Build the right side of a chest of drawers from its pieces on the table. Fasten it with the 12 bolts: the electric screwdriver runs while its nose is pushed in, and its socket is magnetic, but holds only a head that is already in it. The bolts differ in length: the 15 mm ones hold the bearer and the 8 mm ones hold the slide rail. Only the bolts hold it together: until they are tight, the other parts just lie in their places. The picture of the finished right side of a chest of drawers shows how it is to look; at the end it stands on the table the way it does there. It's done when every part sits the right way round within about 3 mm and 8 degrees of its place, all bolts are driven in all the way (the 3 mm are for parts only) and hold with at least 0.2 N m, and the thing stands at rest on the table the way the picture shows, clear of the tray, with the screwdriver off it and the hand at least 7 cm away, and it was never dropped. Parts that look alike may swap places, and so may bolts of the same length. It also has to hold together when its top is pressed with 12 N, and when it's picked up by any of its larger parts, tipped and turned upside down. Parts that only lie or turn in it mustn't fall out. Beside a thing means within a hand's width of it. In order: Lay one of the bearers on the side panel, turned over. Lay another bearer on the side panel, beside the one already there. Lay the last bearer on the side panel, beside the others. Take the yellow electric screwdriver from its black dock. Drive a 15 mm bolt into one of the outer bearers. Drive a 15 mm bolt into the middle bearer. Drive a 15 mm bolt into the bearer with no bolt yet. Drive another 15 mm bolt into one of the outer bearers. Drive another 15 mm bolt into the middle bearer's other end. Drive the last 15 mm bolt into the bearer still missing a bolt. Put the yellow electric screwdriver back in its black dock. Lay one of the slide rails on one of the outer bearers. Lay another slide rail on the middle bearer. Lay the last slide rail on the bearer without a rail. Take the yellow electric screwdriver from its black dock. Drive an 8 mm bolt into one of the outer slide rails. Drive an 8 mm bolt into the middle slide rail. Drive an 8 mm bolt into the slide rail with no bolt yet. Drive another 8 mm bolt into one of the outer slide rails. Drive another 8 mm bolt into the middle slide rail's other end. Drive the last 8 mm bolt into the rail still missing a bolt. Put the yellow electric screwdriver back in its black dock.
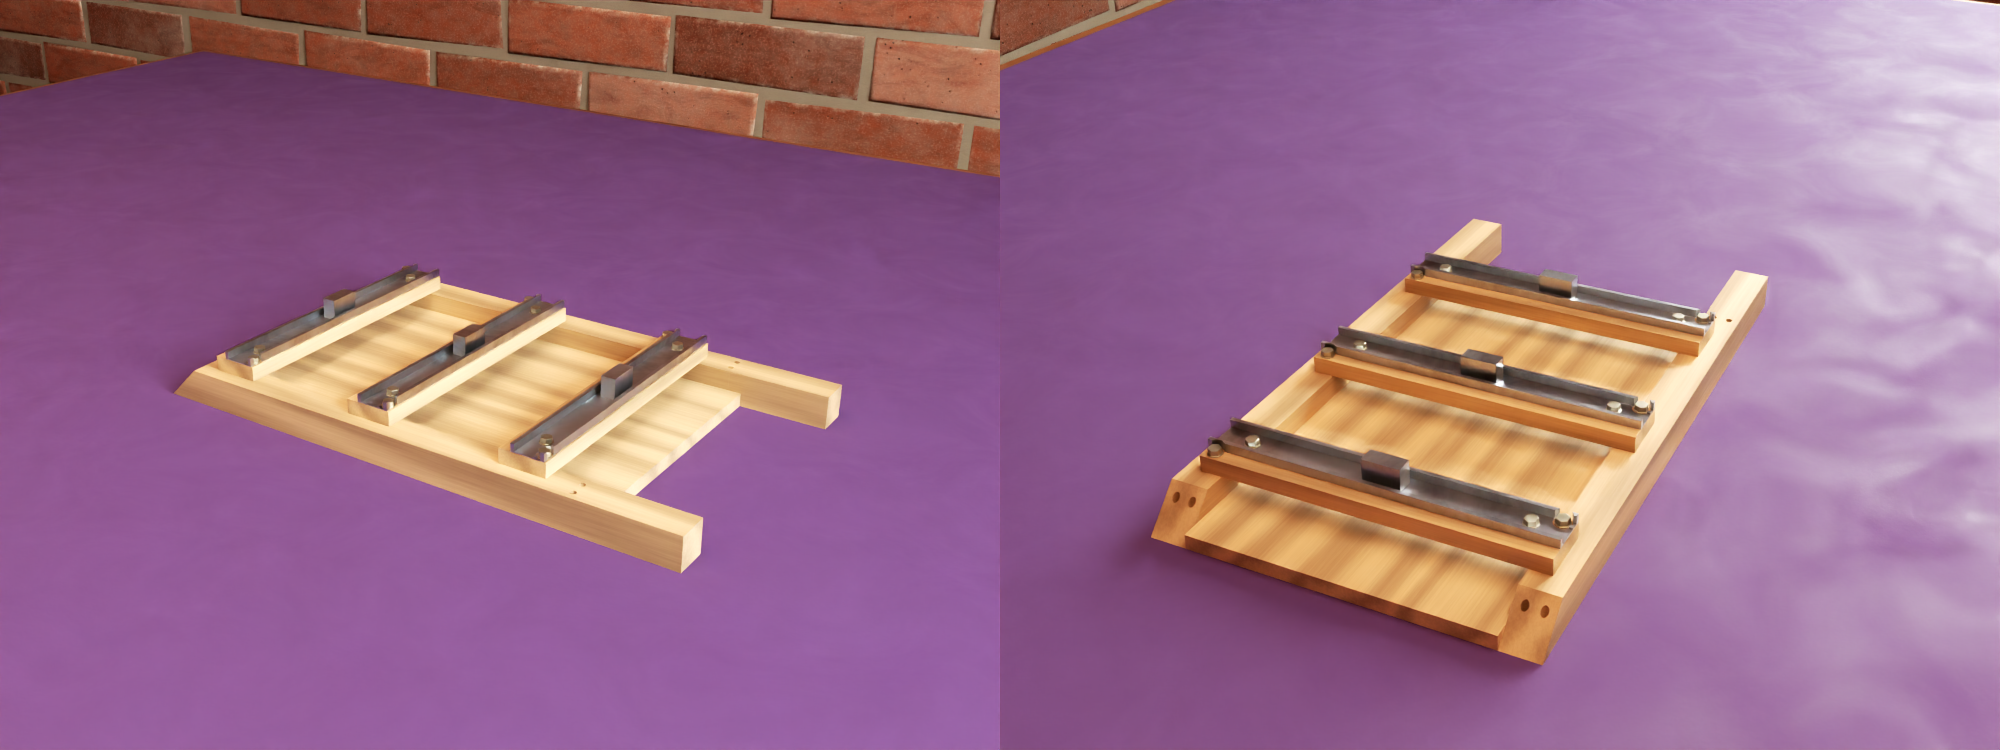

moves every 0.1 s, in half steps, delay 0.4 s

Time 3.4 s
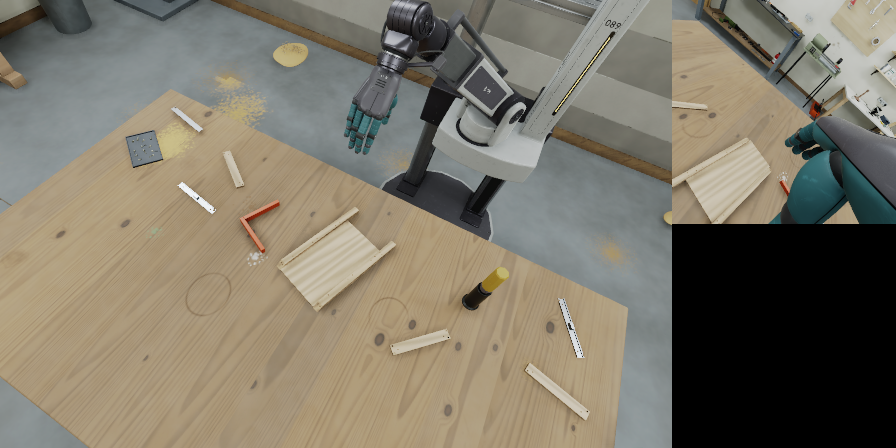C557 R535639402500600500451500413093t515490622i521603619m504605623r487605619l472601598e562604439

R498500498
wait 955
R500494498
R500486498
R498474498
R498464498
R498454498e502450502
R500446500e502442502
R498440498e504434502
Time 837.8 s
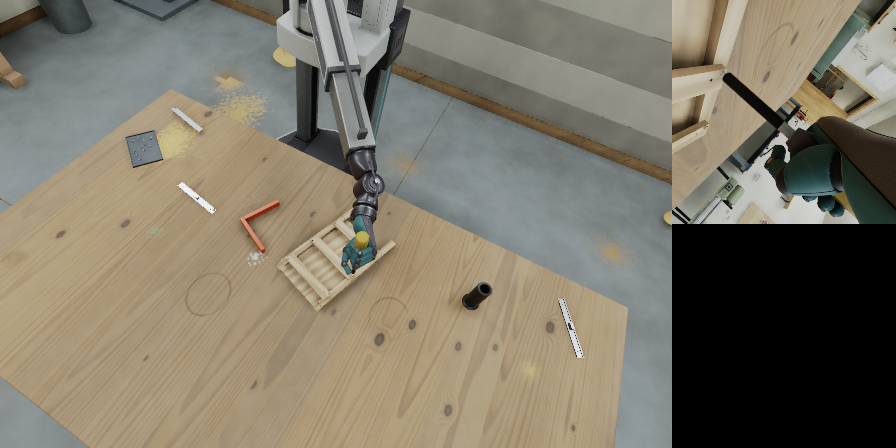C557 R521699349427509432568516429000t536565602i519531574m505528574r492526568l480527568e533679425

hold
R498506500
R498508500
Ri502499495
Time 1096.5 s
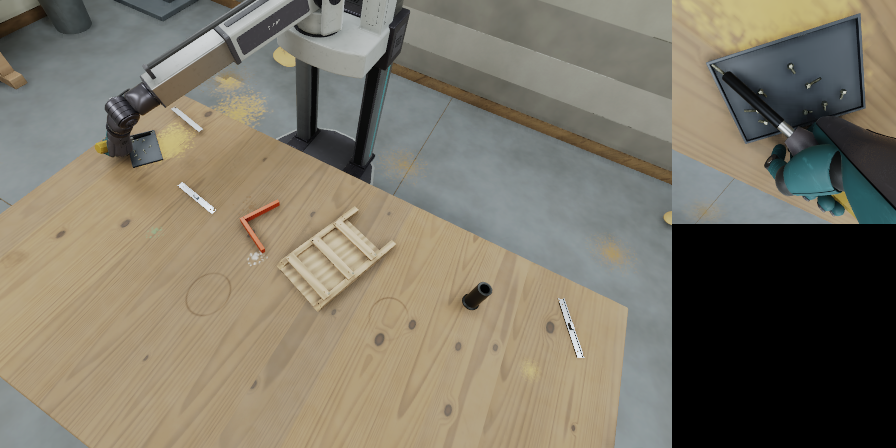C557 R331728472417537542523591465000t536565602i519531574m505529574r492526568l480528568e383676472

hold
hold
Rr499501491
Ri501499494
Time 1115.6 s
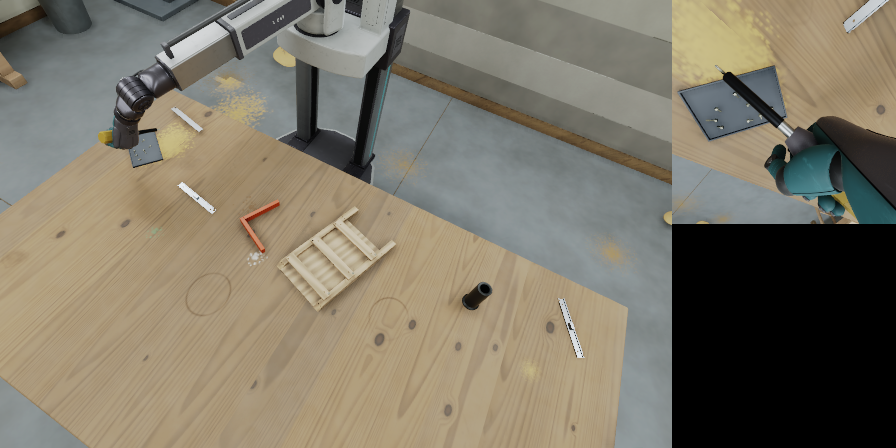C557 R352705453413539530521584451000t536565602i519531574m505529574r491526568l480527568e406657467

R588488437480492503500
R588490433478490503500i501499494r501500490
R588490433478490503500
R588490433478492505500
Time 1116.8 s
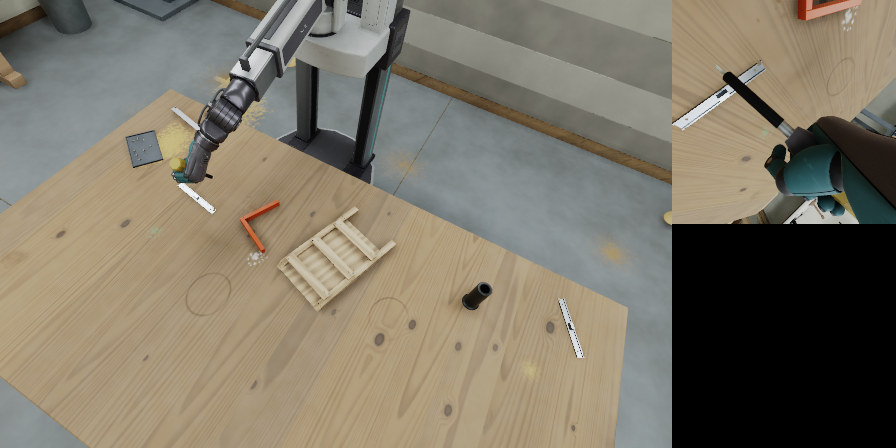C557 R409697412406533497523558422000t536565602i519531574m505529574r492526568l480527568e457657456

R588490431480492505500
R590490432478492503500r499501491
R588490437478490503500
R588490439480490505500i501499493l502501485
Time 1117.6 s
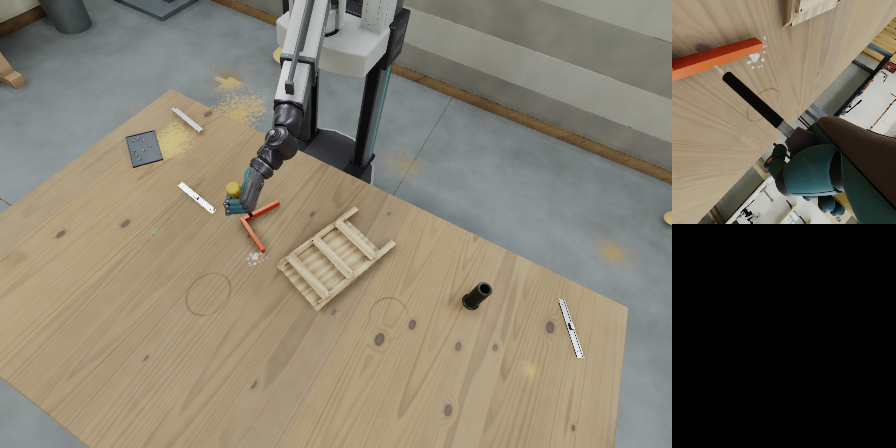C557 R446693383405522477529534411000t536565601i519531574m505529574r491526568l480527567e487663442

R565504448484492503500
R550512457486494503500
R530522470492496502500r500502491l503501485
R519526483496496500500i500499494
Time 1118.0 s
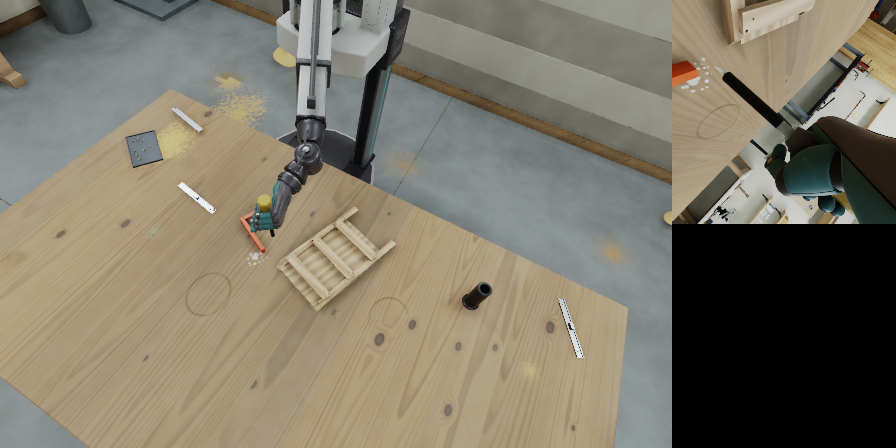C557 R464690370406514470533523408000t536565601i519531573m505529574r491526568l480527567e501667434

R508518494
hold
Rt498503498
hold
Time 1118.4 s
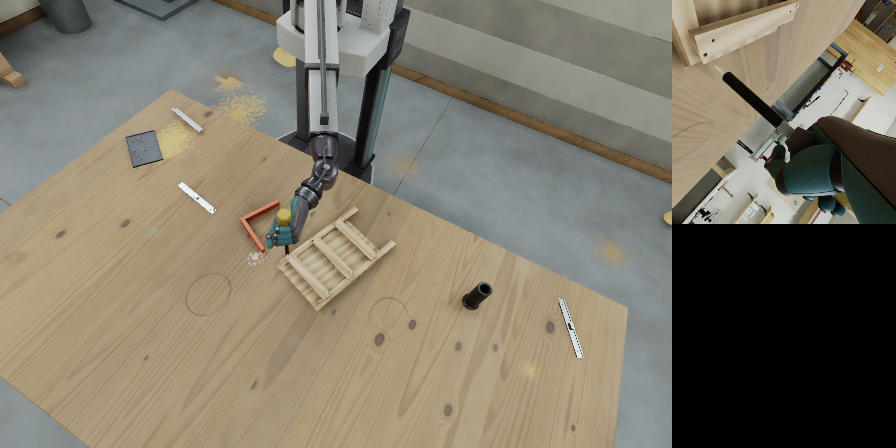C557 R473694363406510466535517408000t536565602i519531573m505529574r491526568l480528567e508674429

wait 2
Rl502500485
Ri501499494
Rr501501491
hold
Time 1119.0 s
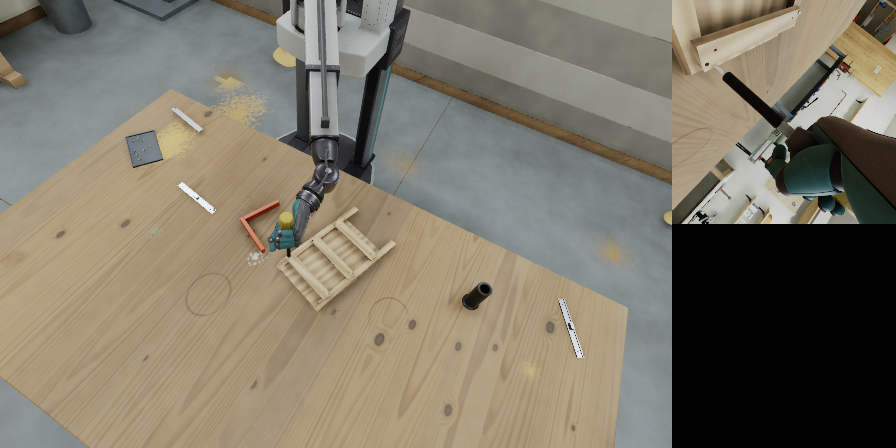C557 R473695363407510465536517408000t536565602i519531573m505529574r492526568l480528567e508675429

hold
hold
Rr500501491
Ri502499494
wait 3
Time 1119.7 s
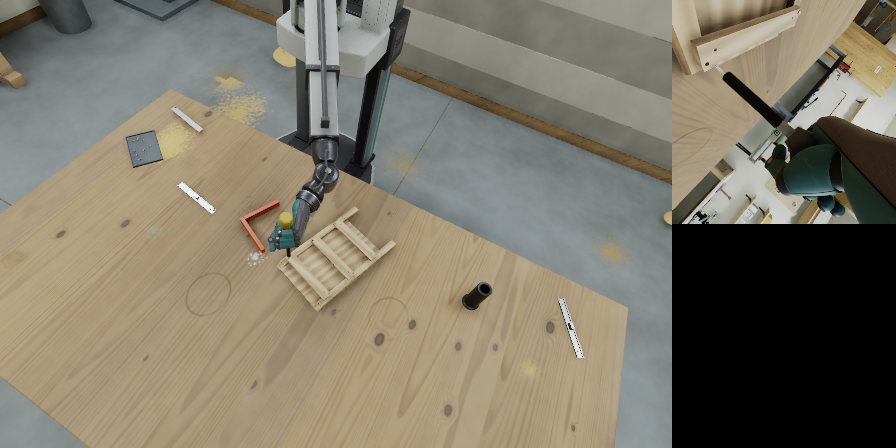C557 R473695363407510465536517408000t536565601i519531573m505529574r492526568l480527567e508675429

Rl503501485
Rr499501491
hold
hold
Ri501499494
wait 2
Rr500500491
hold
Rl502501486
hold
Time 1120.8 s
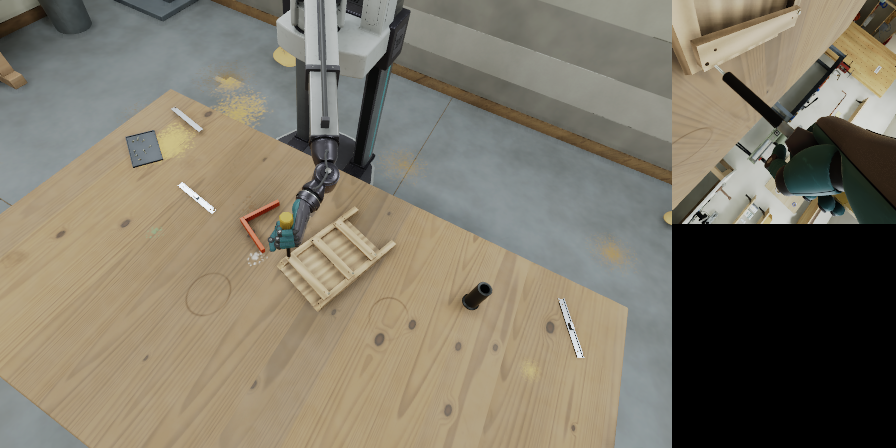C557 R473695363407510465536517408000t536565601i519531574m505529574r491526568l480528567e508675429

hold
hold
Ri500499493
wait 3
Rt499503499
Rr501501491
hold
hold
Ri501499494r500501491
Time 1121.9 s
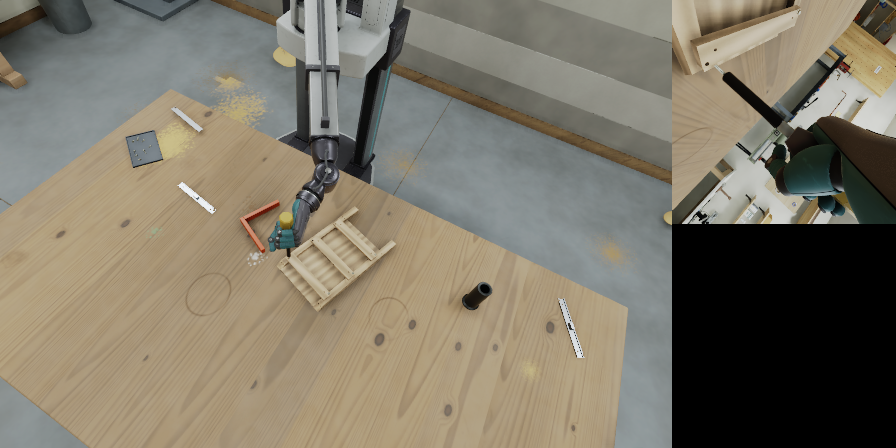C557 R473695363407510465536517408000t536565602i519531573m505529574r492526568l480527567e508675429

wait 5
Rt498503498i502500494
hold
hold
Ri501499494
hold
Rt498502499r499501491
hold
hold
hold
hold
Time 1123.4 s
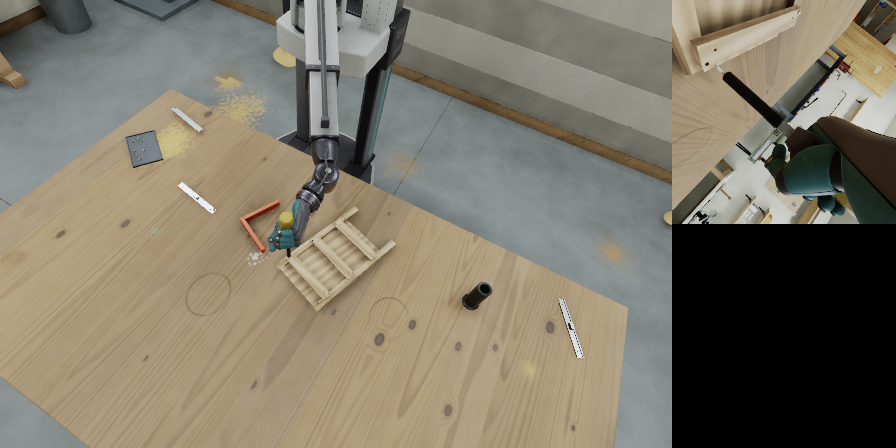C557 R473695363407510465536517408000t536566601i519532574m505529574r492526568l480528567e508675429

hold
hold
hold
Rr500501492
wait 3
Ri500498494
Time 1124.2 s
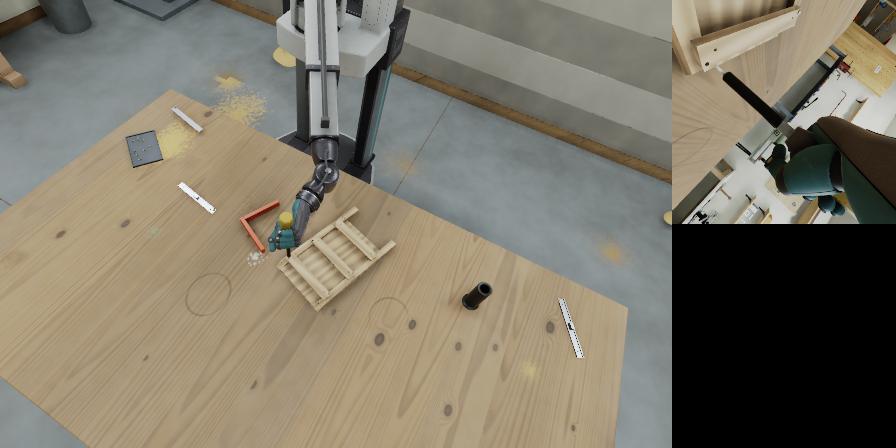C557 R473695363407510465536517408000t536566602i519532574m505529574r491526568l480528567e508675429

hold
hold
Rt498502499
hold
hold
Ri501499494
hold
Rr501502492
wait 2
Rl502500485
Rr500501491
hold
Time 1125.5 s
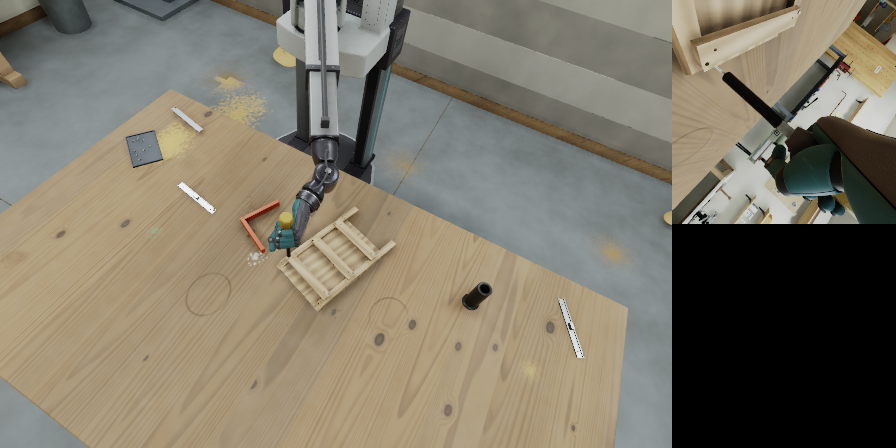C557 R473695363407510465536517408000t536565602i519531574m505529574r492526568l480528567e508675429

hold
hold
hold
Rr499501491l503501485
hold
Ri502500494
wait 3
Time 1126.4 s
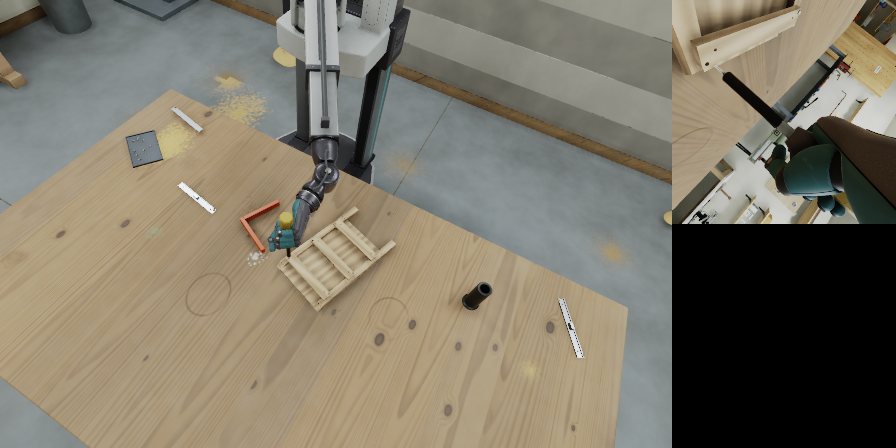C557 R473695363407510465536517408000t536565602i519531574m505529574r491526568l480528567e508675429

hold
Rr500501491
hold
Ri501499494
hold
hold
Rl502500485
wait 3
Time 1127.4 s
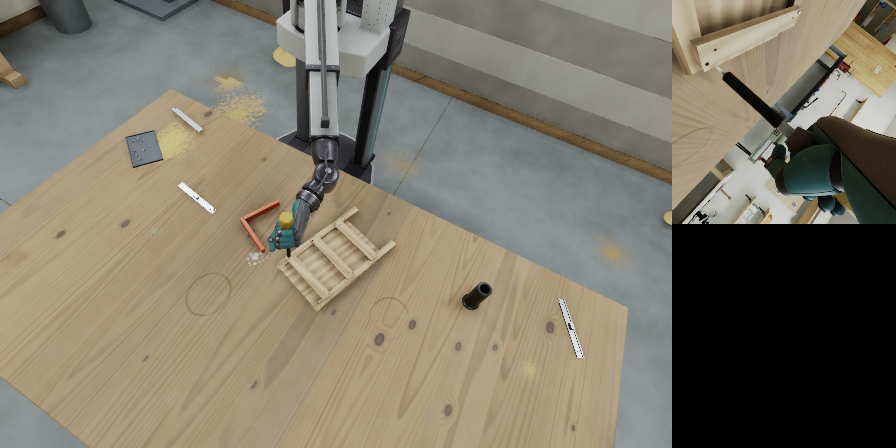C557 R473695363407510465536517408000t536565602i519532574m505529574r492526568l480527567e508675429

hold
hold
Rt498503498
hold
Ri500499493
hold
Rr501500491
hold
Ri501499494l503501486
Rt499502499
Rr500501491
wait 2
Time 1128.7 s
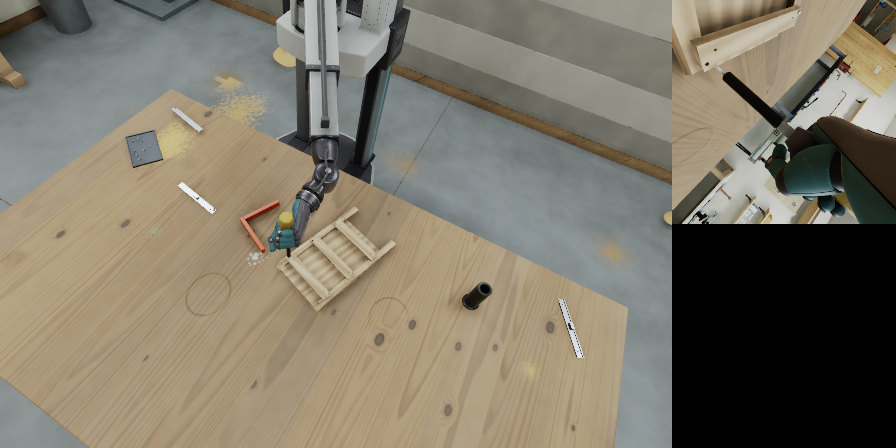C557 R473695363407510465536517408000t536566601i519532573m505529574r492526568l480528567e508675429

hold
hold
hold
hold
Rr499501492
hold
hold
Rl502501486
Rt498502500
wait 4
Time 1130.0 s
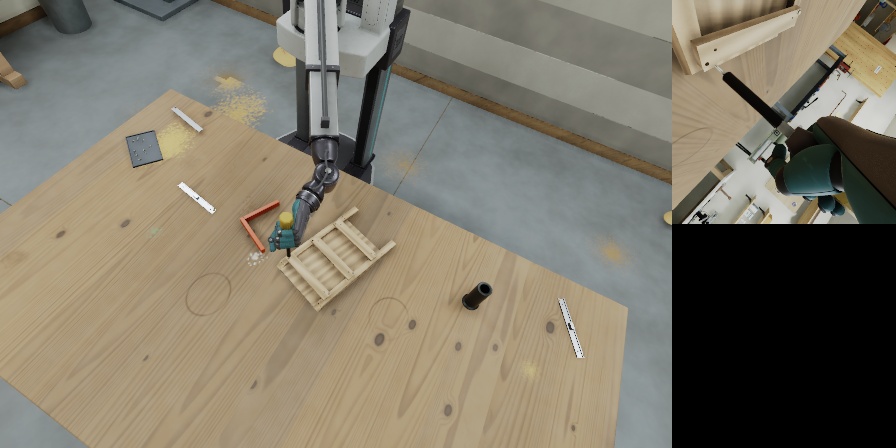C557 R473695363407510465536517408000t536565602i519532573m505529574r491526568l480527567e508675429

Rt498503498i502499494
Rr500501491
hold
hold
hold
hold
Ri501499494
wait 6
Rr501501492
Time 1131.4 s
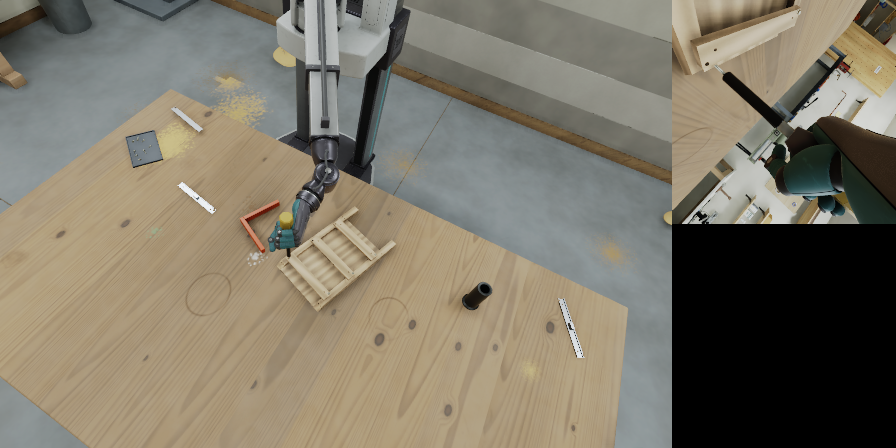C557 R473695363407510465536517408000t536565602i519531573m505529574r492526568l480527567e508675429

R494500502
hold
R494500502i500499494
R496500502
R496502502r500501491
R498502502
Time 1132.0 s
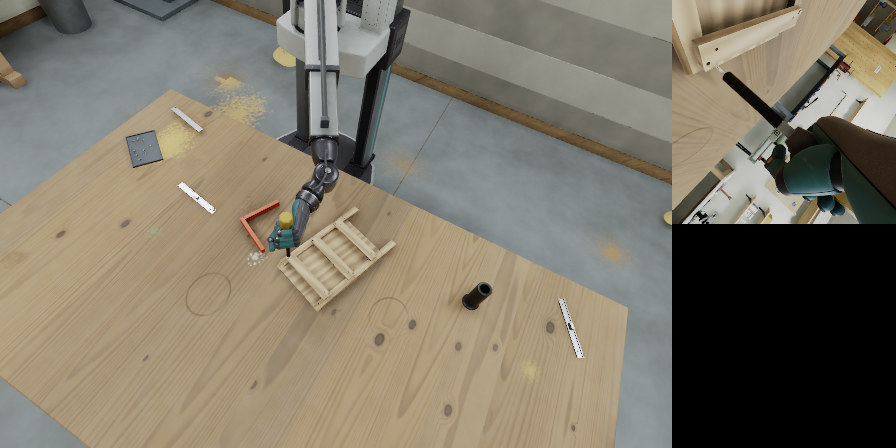C557 R472696363407510465536517408000t536565602i519531573m505529574r492526568l480528567e507675429

R498502500
hold
Rr499501492
hold
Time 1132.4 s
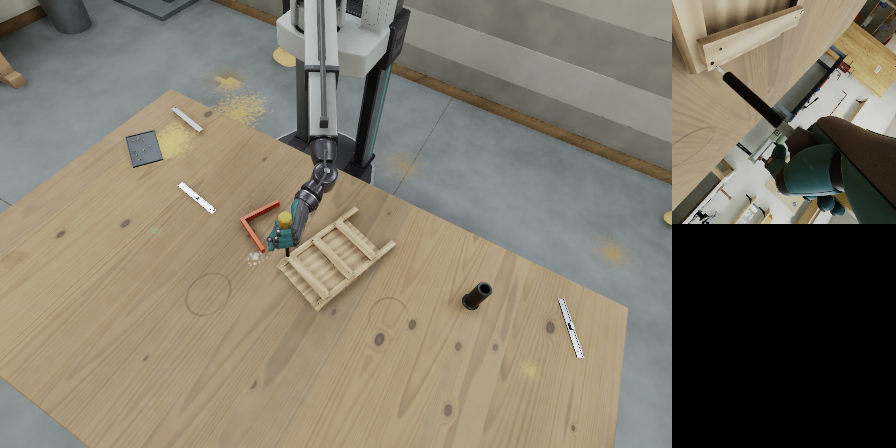C557 R472696363407510465536517408000t536565602i519531573m505529574r492526568l480528567e507676429

Ri501499494
hold
hold
hold
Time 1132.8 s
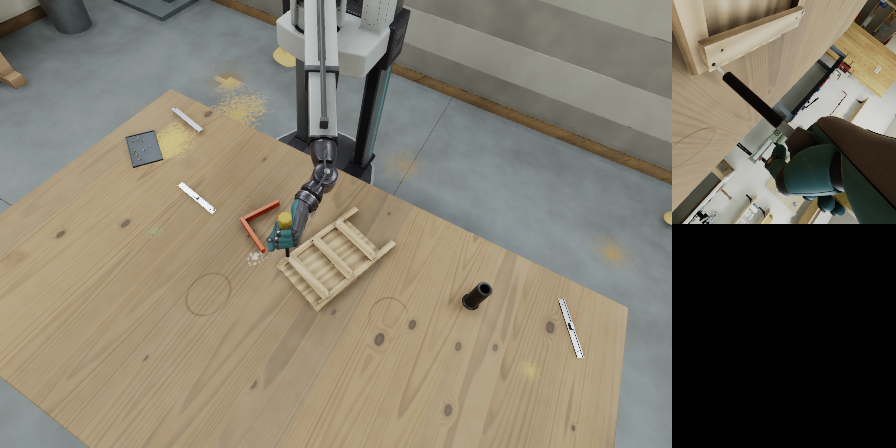C557 R472696363407510465536517408000t536565602i519532573m505529574r491526568l480528567e507676429

hold
hold
Rr500502491
hold
Ri502498494
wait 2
Ri501499494
hold
Rr500501491
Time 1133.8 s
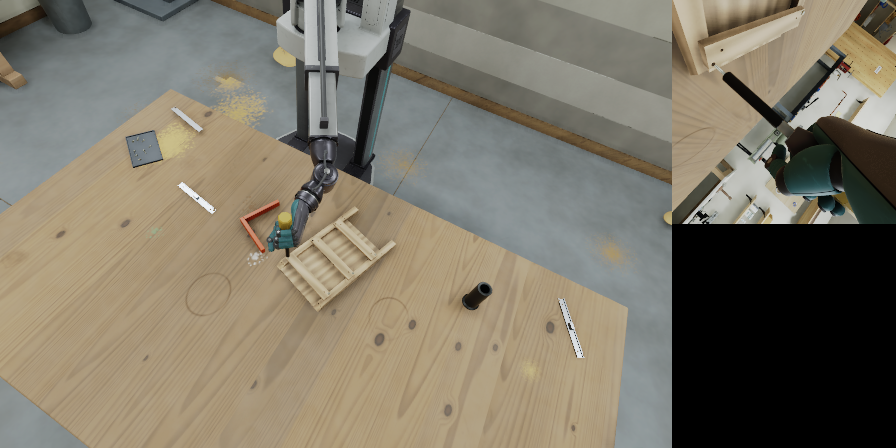C557 R472696363407510465536517408000t536565602i519531574m505529574r492526568l480528567e507676429

hold
hold
hold
hold
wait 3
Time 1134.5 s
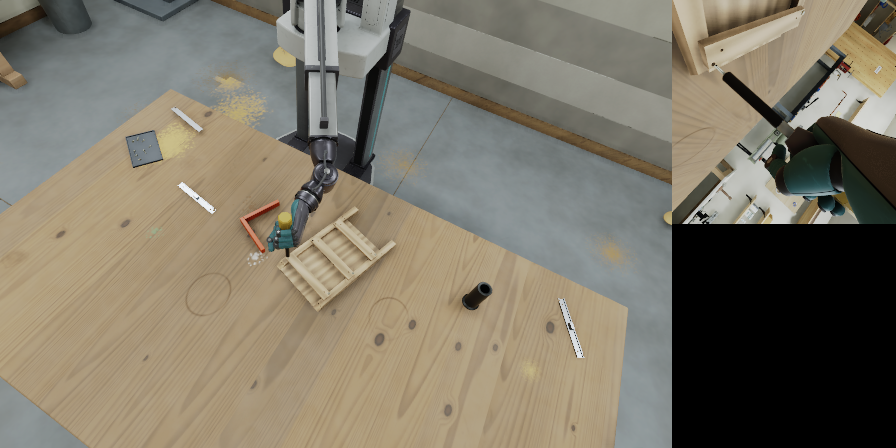C557 R472696363407510465536517408000t536565602i519531574m505529574r492526568l480528567e507676429

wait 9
Ri500500494r500500491
hold
hold
hold
hold
Ri501499494
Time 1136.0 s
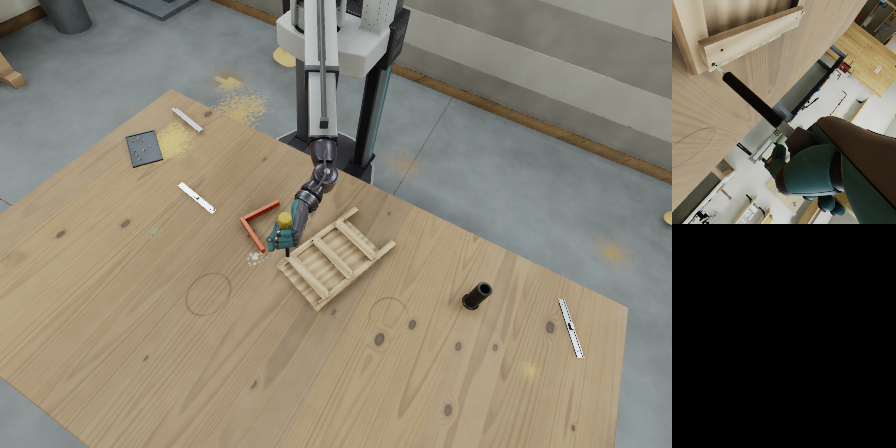C557 R472696363407510465536517408000t536565602i519532573m505529574r492526568l480528567e507676429

hold
Rt499503498
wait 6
Ri502499494
Rt498502499
hold
Ri501499494l502501485
hold
hold
Rr500501492
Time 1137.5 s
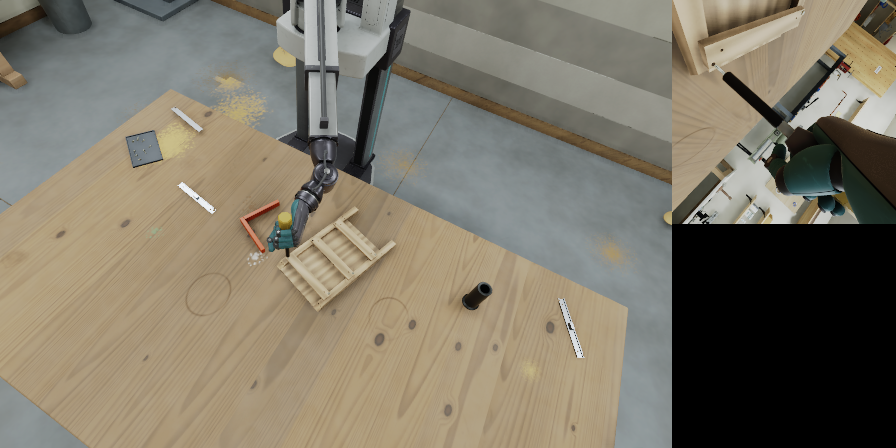C557 R472696363407510465536517408000t536566601i519532573m505529574r492526568l480528567e507676429

hold
hold
Rl503501485
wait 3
Ri500499494
hold
hold
Rl502500485
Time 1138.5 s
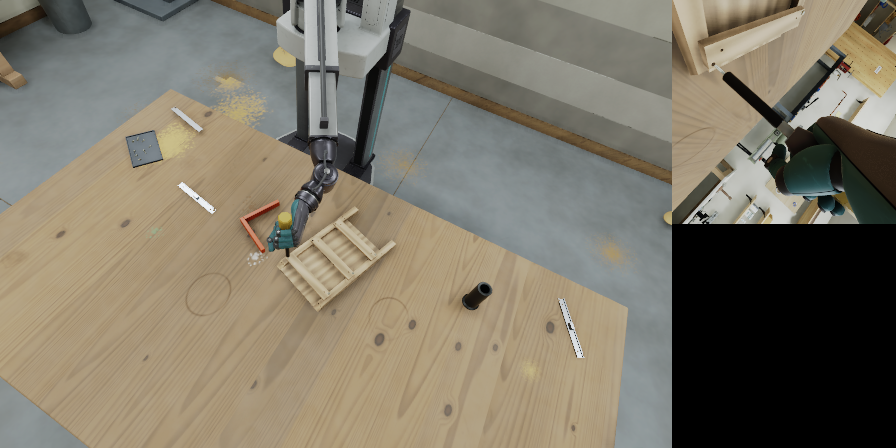C557 R472696363407510465536517408000t536565601i519532573m505529574r492526568l480528567e507676429

hold
hold
Ri501499494
hold
Rl502501486
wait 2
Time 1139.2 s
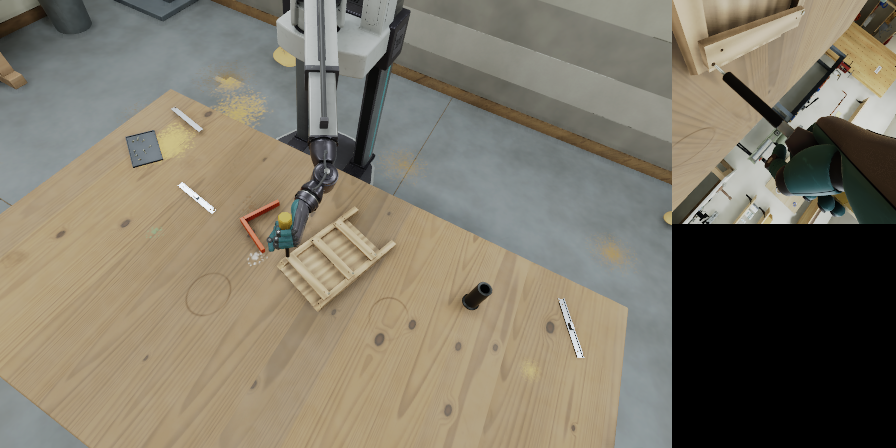C557 R472696363407510465536517408000t536565601i519532573m505529574r492526568l480527567e507676429

hold
hold
hold
hold
Rl503501485
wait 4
Rt498502500i502499494
hold
Rl502501486
hold
hold
Rt498503498
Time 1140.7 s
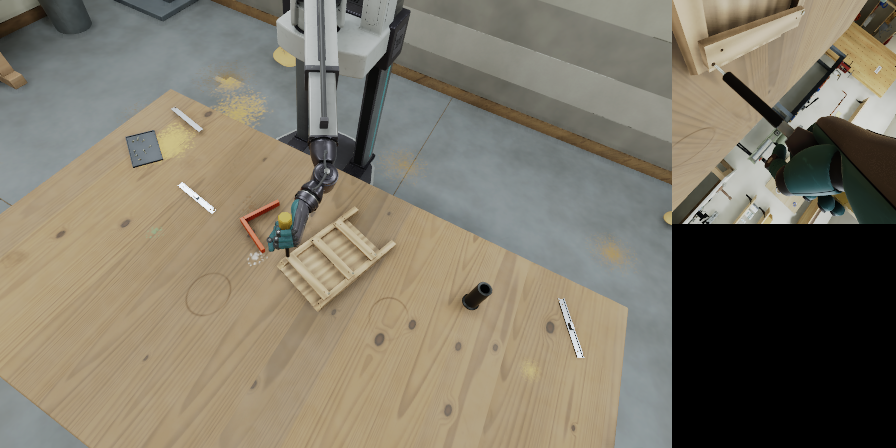C557 R472696363407510465536517408000t536565602i519532574m505529574r492526568l480528567e507676429

hold
hold
Ri501498494
hold
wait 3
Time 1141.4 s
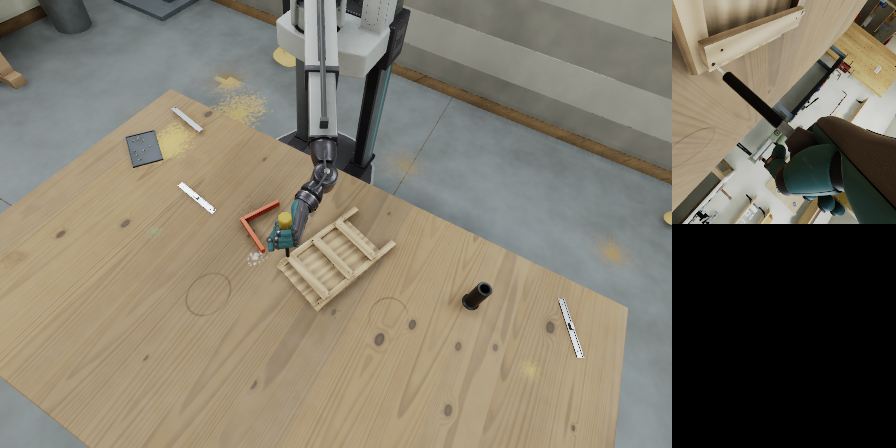C557 R472696363407510465536517408000t536565602i519531574m505529574r492526568l480528567e507676429

hold
hold
Ri500499494
hold
hold
hold
Ri501499494
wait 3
Rt499503498
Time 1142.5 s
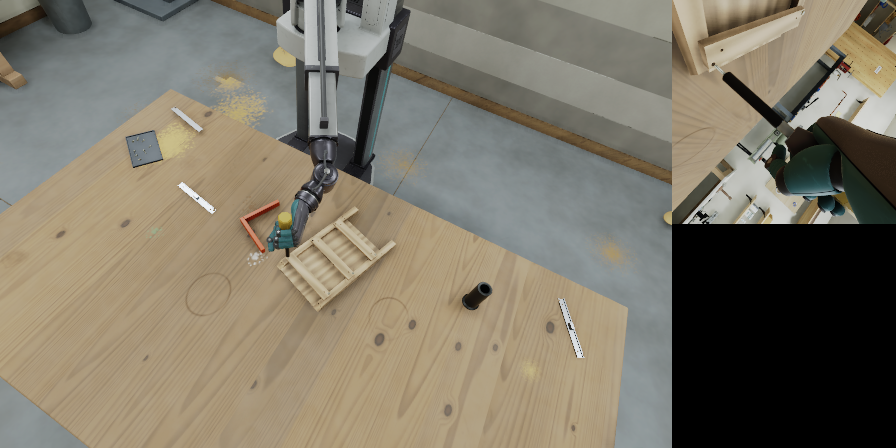C557 R472696363407510465536517408000t536565602i519531574m505529574r492526568l480527567e507676429

R498500500
R498502502
R498504502
R498504500
R498504500
R498504500i501500494
R498504500
R500504500
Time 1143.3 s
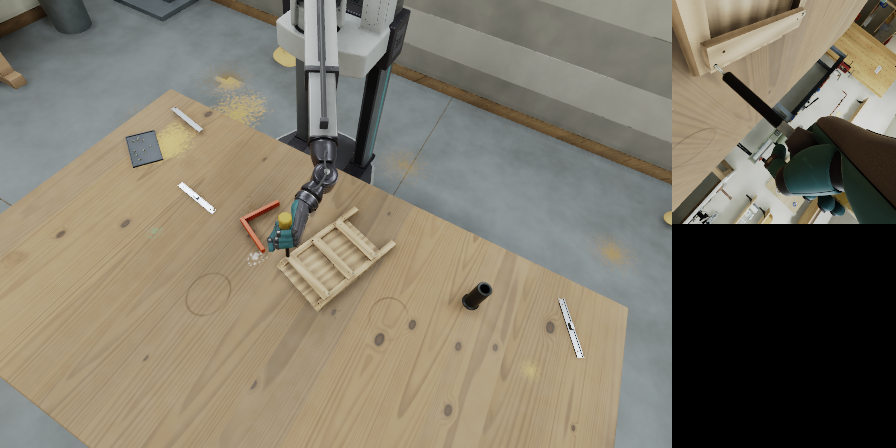C557 R472697363407510465536517408000t536565602i519531574m505529574r492526568l480527567e507677429

R500504502
R498504502
R498504500
R498504500t498502499
